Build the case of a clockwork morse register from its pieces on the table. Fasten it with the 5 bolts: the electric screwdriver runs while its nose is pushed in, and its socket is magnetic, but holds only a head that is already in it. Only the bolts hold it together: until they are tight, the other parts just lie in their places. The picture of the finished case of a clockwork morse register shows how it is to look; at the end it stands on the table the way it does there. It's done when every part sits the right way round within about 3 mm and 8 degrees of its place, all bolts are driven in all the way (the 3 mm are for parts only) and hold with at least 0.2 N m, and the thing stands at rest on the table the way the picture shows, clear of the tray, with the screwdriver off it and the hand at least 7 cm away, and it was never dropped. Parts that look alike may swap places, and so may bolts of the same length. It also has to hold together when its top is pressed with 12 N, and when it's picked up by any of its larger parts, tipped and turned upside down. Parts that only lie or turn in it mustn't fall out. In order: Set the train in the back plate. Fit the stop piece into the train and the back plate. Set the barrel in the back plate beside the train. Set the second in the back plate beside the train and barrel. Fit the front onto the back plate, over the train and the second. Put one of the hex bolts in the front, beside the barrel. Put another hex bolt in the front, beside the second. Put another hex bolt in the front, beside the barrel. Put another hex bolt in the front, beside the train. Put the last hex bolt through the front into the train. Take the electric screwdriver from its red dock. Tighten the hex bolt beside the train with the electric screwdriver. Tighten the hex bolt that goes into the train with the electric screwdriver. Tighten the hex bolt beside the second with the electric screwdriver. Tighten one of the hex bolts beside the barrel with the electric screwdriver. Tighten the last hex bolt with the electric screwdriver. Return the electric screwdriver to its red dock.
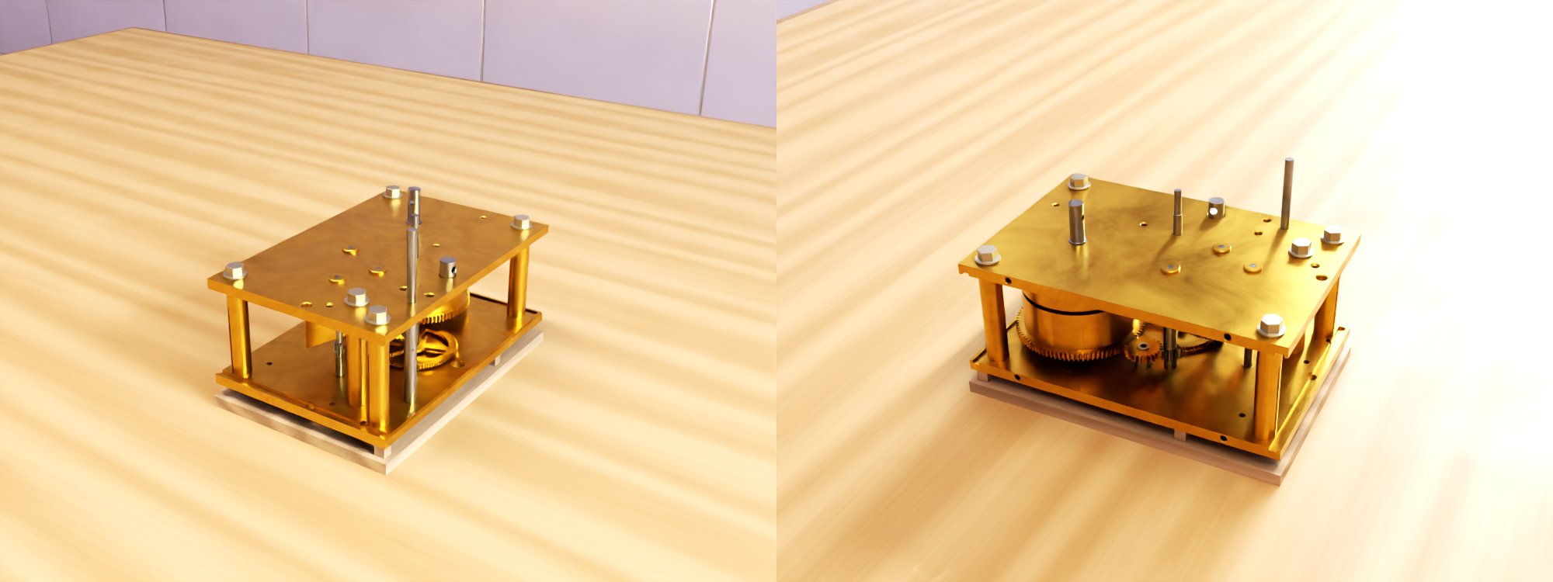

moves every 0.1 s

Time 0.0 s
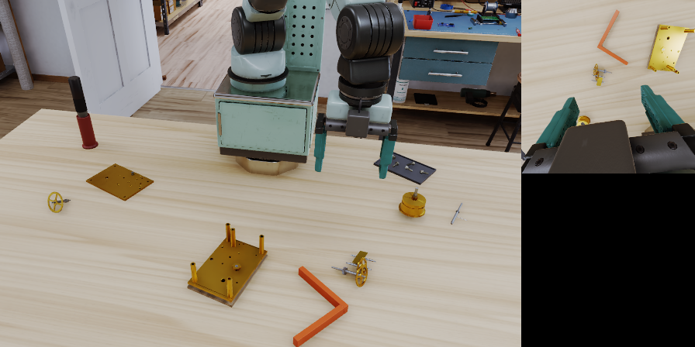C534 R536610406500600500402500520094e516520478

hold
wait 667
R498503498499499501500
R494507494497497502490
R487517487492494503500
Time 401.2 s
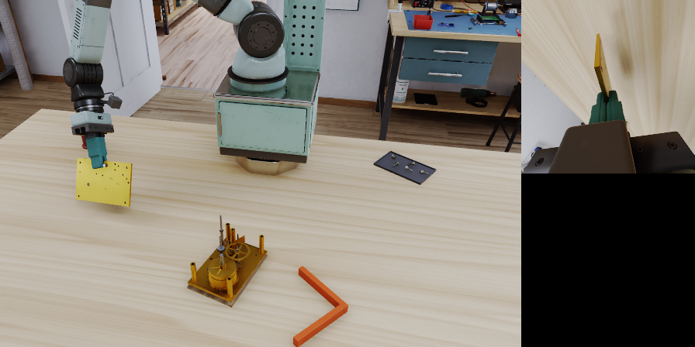C534 R403656475520580443529550581005e425535522

R523493453487480498500
R524493454487481497500
R525493457487482497500
R529493458486481497500
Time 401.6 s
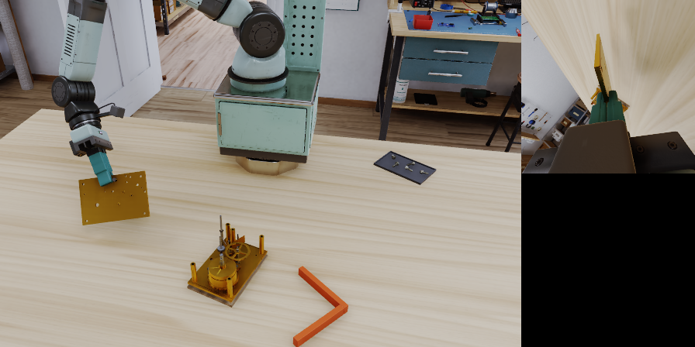C534 R414654455541567438507565576005e422542516

R531493461486481497500
R534492462486481496500
R536492466486481495500
R538492468485481495500
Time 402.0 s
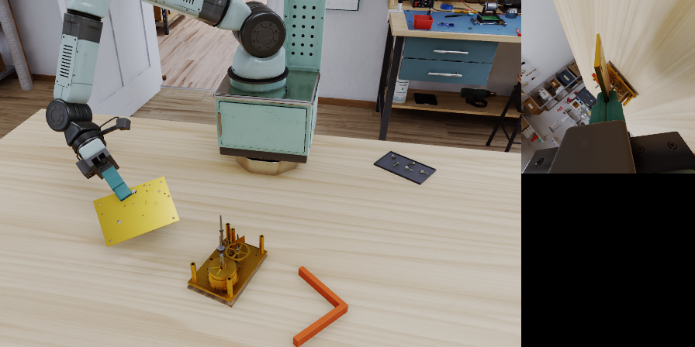C534 R430651439563552442491579560005e419550509

R539493471485482495500
R542492473484482494500
R542492476484482493500
R541493479485483492500
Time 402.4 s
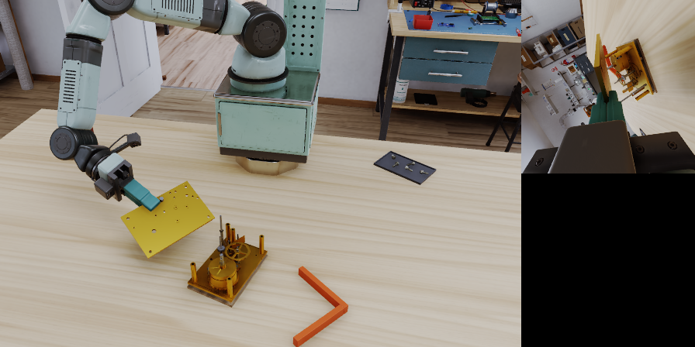C534 R448648428581534452484591537005e418560501

R542493482485483492500
R542494485485483491500
R539498488486484491500
R535502491487486491500
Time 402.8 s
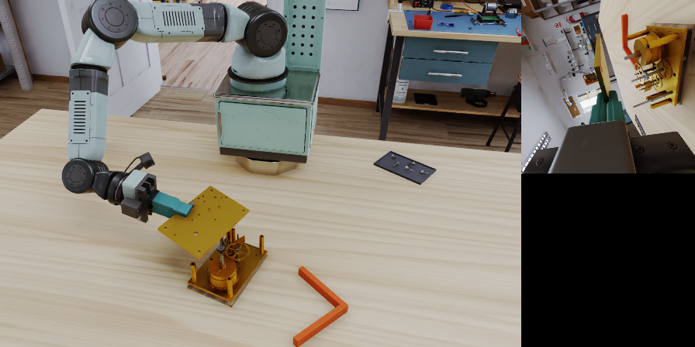C534 R466648422594515470489599513005e419573491

R529507494489489492500
R520513498493493494500
R513514500496496495500
R506512500
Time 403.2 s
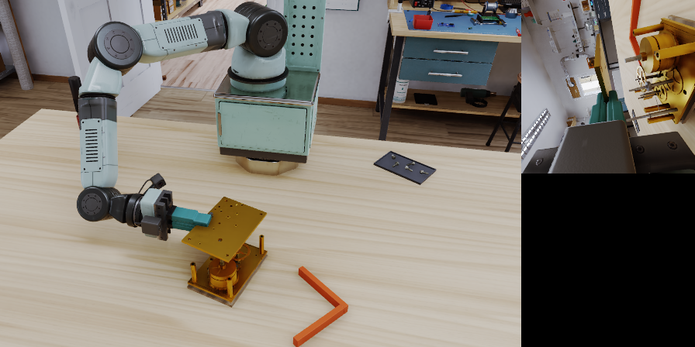C534 R474653421598505479495600503005e422586485

R502509500499500498500
R500505500
hold
hold
hold
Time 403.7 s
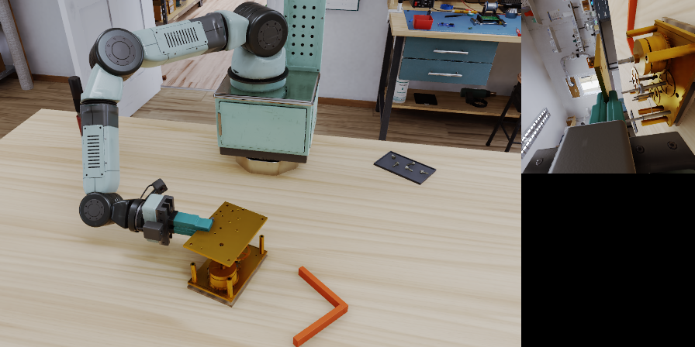C534 R474656421598505479495600502005e422589484

hold
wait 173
R500500501
R500502501
R500503501
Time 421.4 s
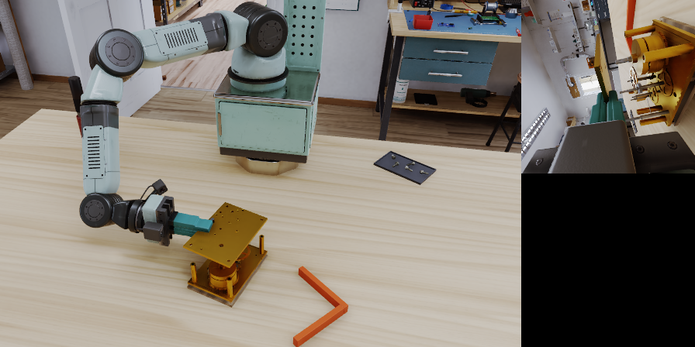C534 R474657421598505479495600502005e422589484

R501501500
R501500500
R500501500
hold
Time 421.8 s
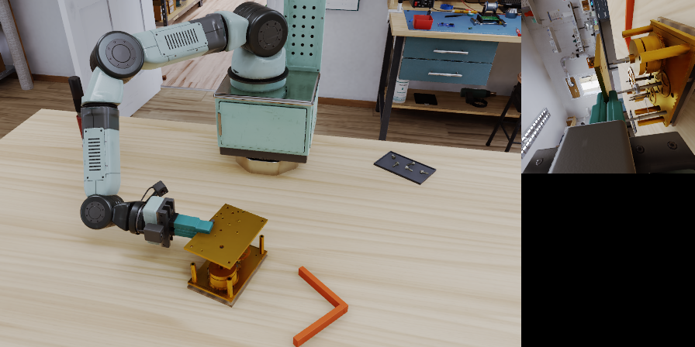C534 R474657421598505479495600502005e422590484

R500501500499500498500
R500502500
R500499500500500499500
hold
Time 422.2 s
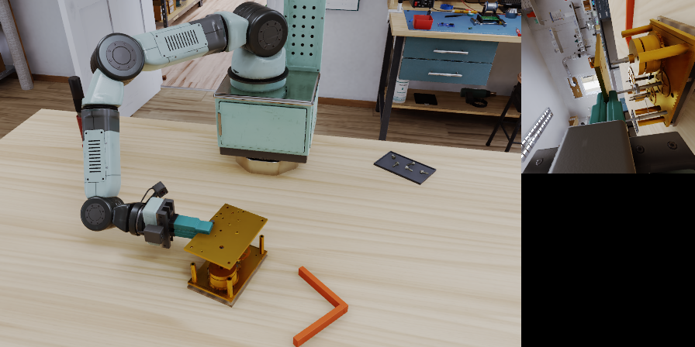C534 R474658421598504479496600503005e422591484

hold
hold
hold
hold
R500499500499500499500
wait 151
R500498500
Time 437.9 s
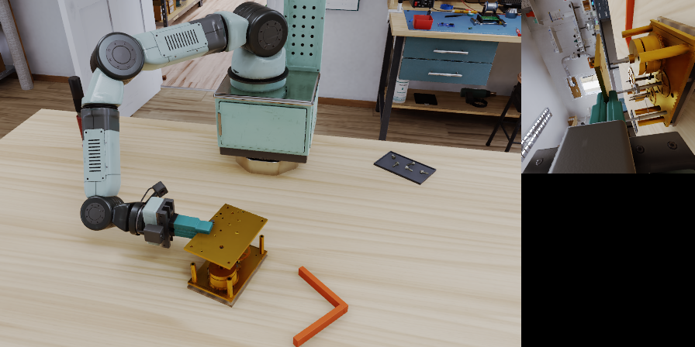C534 R474657421598504479496600503005e422591484

R500497500
R500496499
R500496499
R500497500
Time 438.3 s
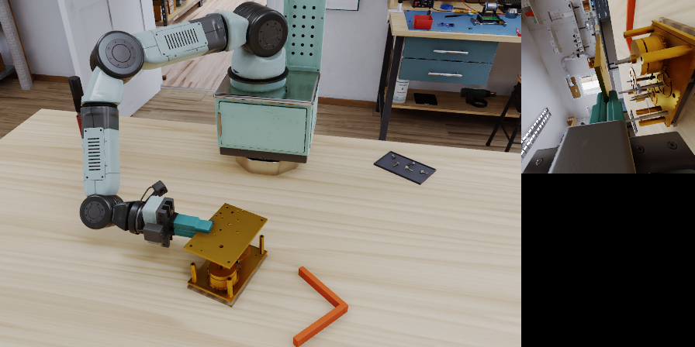C534 R474657421598505479496600502005e422590484

R500499500
R500500500
R500501500
hold
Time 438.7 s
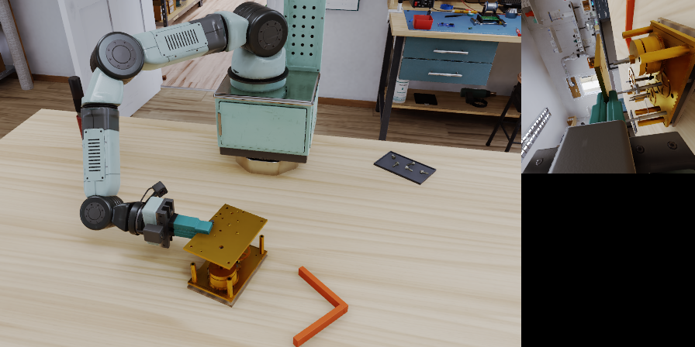C534 R474658421598505479496600502005e422591484

R500500500
R500500500
R500500500
R500500500
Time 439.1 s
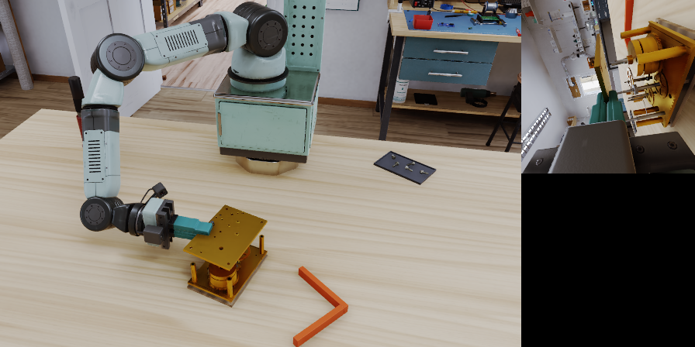C534 R474658421598505479496600502005e422591484

R501501500
R501501500499500498500
R500500500498500497500
R499500500498500496500
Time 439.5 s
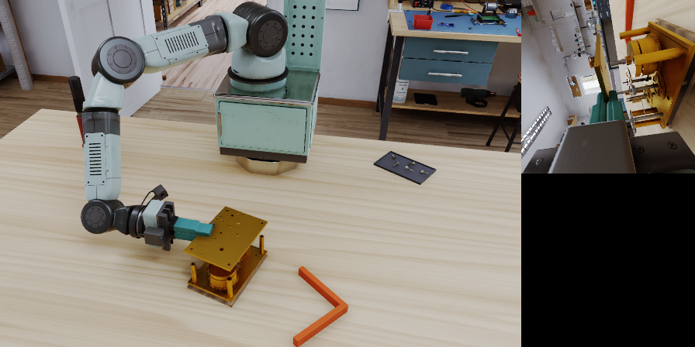C534 R474659421598503479498600501005e422593484

R499500500498500495500
R500500500
R500501500499500497500
R500501500
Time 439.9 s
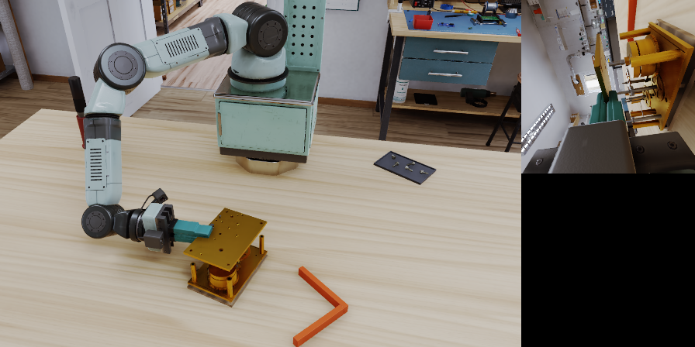C534 R474660421598499479501600499005e422596484

R500501500
R500501500
R501501500
R501500499
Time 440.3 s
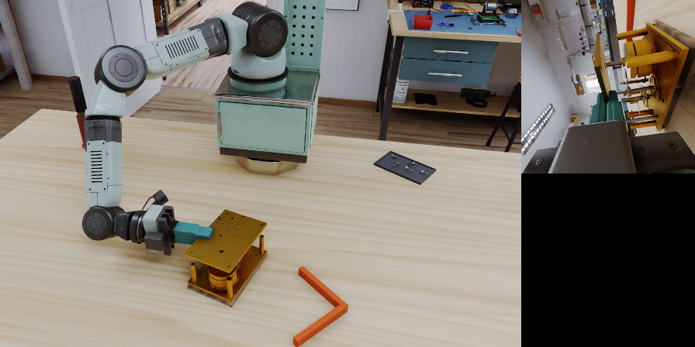C534 R474661421598499479501600499005e423598484

R501500499
R500500499
R500502499
R500503500500500499500
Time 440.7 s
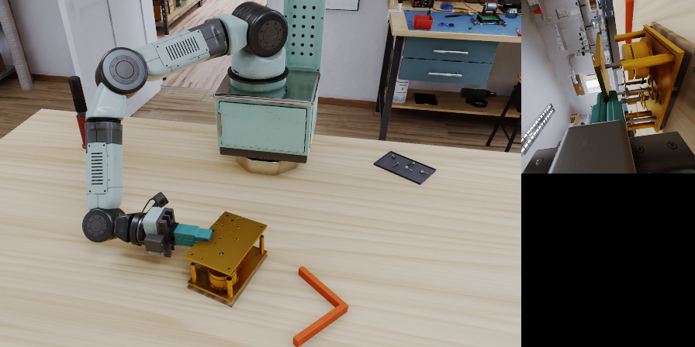C534 R474662420598499479501600499005e423599483

R500504500499500500500
R500503499498500501500
R501502499498500501500
R501502499
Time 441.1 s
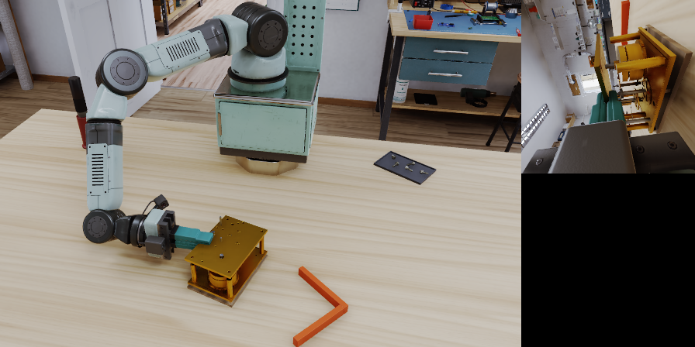C534 R474664420598502479498600497005e423599483

R501502500499500500500
R501501500
hold
R501499500
R500500500
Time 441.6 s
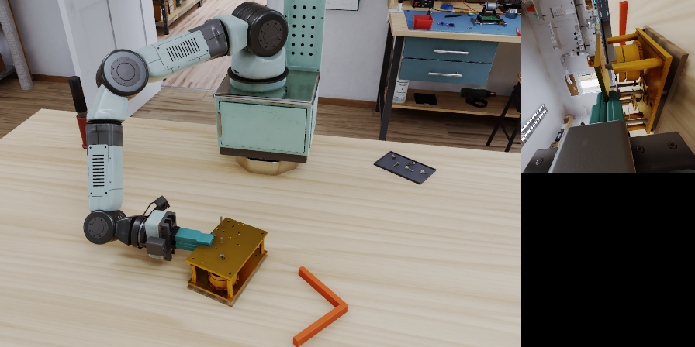C534 R474665420598503479497600497005e423599483

hold
hold
R500499501
R500500501500500498500
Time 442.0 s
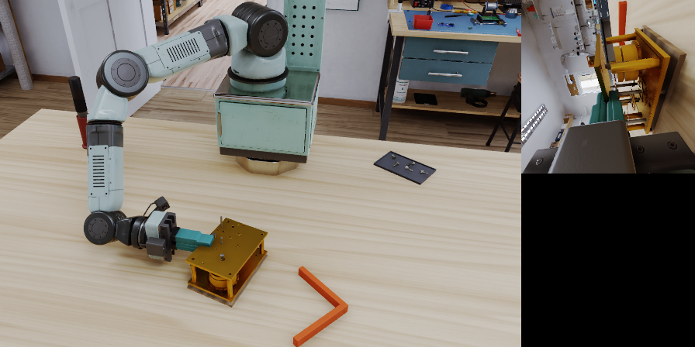C534 R474666420598503479497600497005e423600483

hold
R500499500499500498500
R499499500
R499499500500500498500
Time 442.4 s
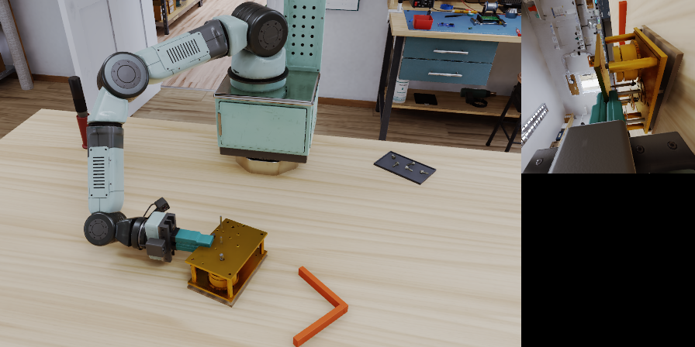C534 R474666420598502479497600496005e424601483

R500499500
R501500500500500497500
hold
hold
